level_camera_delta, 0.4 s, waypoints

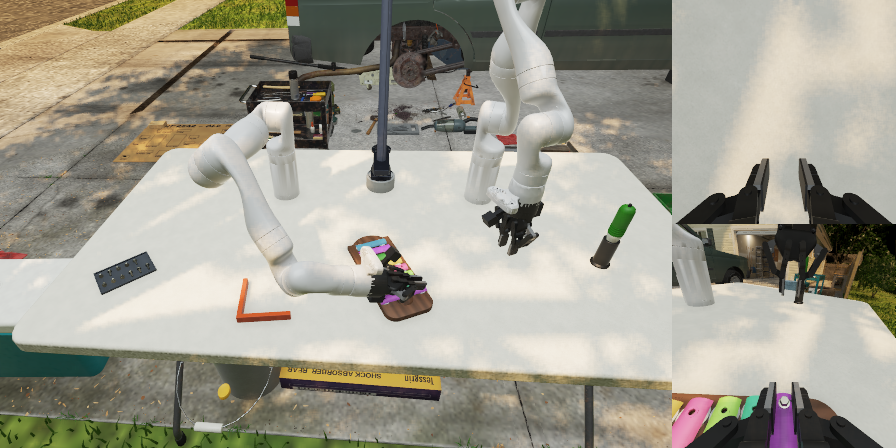R 174 743 686, 89 35 27, 32 -8 -94, 15. L 415 679 755, 0 100 0, -33 0 95, 30. Camera 790, -2 62 78, 100 3 0

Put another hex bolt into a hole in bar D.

R500494500499500502499 L499500500
